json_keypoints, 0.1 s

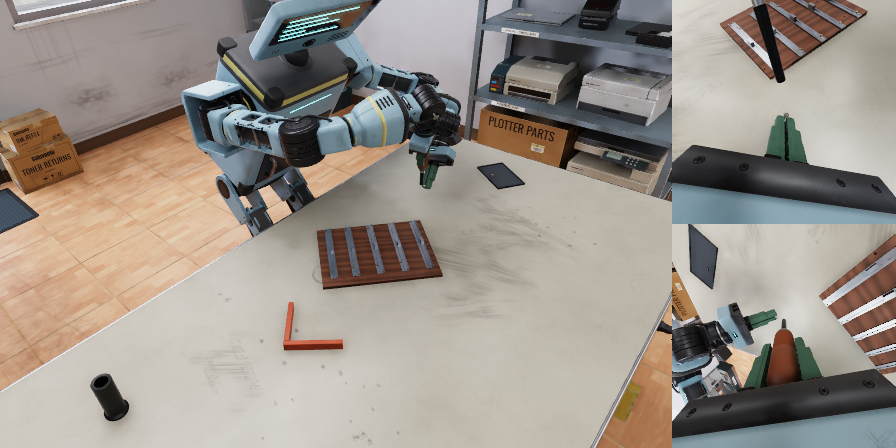R 517 81 214, -24 37 -90, 23 -88 -42, 31. L 473 180 59, 17 -68 -71, -97 -1 -23, 2. Base. Camera 1162 -928 851, -57 58 -59, 74 67 -5
{"right": {"points": [545.8, 36.8, 321.6, 511.0, 103.1, 224.5, 522.6, 58.7, 203.2]}, "left": {"points": [452.7, 262.5, 143.6, 462.6, 180.3, 56.0, 483.9, 180.4, 61.0]}, "base": [0.0, 0.0, 0.000]}

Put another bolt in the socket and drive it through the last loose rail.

{"right": {"points": [548.9, 46.2, 315.1, 516.3, 99.3, 212.1, 520.7, 81.7, 203.6]}, "left": {"points": [448.0, 253.9, 139.8, 459.7, 165.5, 58.9, 479.4, 169.1, 60.3]}}
